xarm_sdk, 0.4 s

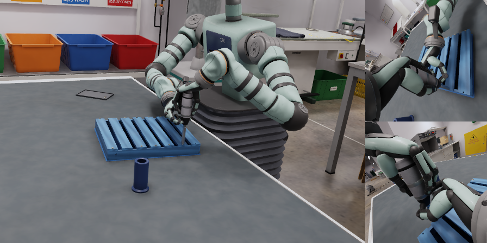R 417 310 117, -38 83 -40, 91 41 0, 11, tips 15 23 90, 15 55 92, 5 38 53. L 417 302 156, 1 -1 -100, -63 77 -1, 26, tips 13 -18 104, 20 -55 105, 5 -57 105. Base. Camera 1022 1359 567, -46 -82 -35, -88 46 9
right.set_servo_cartesian([416.9, 310.4, 117.3, -179.8, -66.3, 114.2])
right.set_gripper_position(117)
right.move_thumb(14.6, 22.5, 90.4)
right.move_index(15.1, 54.7, 91.7)
right.move_middle(5.4, 37.7, 53.0)
left.set_servo_cartesian([417.5, 302.3, 155.5, -179.5, 0.0, -140.7])
left.set_gripper_position(273)
left.move_thumb(12.8, -17.7, 104.3)
left.move_index(20.0, -55.2, 105.3)
left.move_middle(4.7, -57.2, 105.1)
base.move(0.0, 0.0, 0.0)

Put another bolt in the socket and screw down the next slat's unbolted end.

right.set_servo_cartesian([416.8, 311.0, 115.4, -179.7, -66.3, 114.1])
right.set_gripper_position(0)
right.move_thumb(15.8, 35.3, 85.0)
right.move_index(17.6, 40.6, 84.7)
right.move_middle(5.4, 37.7, 52.9)
left.set_servo_cartesian([417.2, 302.9, 151.6, -179.6, 0.0, -140.7])
left.set_gripper_position(118)
left.move_thumb(14.9, -42.0, 97.4)
left.move_index(18.2, -43.0, 101.5)
left.move_middle(4.5, -45.2, 100.2)
